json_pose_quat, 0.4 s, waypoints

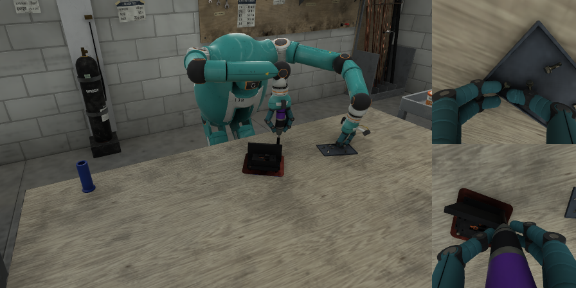R 514 -60 145, 0 4 -100, 21 98 4, 21, tips 0 -21 145, 12 16 145, -12 20 145. L 548 270 5, -26 3 -97, 30 -95 -11, 7, tips 0 12 130, 12 -11 130, -12 -12 131. Base. Camera 1411 -722 664, -81 35 -47, 41 91 -3
{"right": {"position": [0.514, -0.060, 0.145], "rotation": [0.000, -0.104, -0.994, -0.023], "gripper": 0.021, "thumb": [0.000, -0.021, 0.145], "index": [0.012, 0.016, 0.145], "middle": [-0.012, 0.020, 0.145]}, "left": {"position": [0.548, 0.270, 0.005], "rotation": [0.035, -0.979, -0.159, 0.125], "gripper": 0.007, "thumb": [0.000, 0.012, 0.130], "index": [0.012, -0.011, 0.130], "middle": [-0.012, -0.012, 0.131]}, "base": [0.000, 0.000, 0.000]}

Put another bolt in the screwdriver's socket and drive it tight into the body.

{"right": {"rotation": [-0.002, -0.104, -0.994, -0.024], "gripper": 0.008, "thumb": [0.000, 0.009, 0.131], "index": [0.012, -0.004, 0.137], "middle": [-0.012, -0.005, 0.134]}, "left": {"position": [0.548, 0.270, 0.004], "gripper": 0.000, "thumb": [0.000, 0.006, 0.130], "index": [0.012, -0.005, 0.131], "middle": [-0.012, -0.005, 0.131]}}
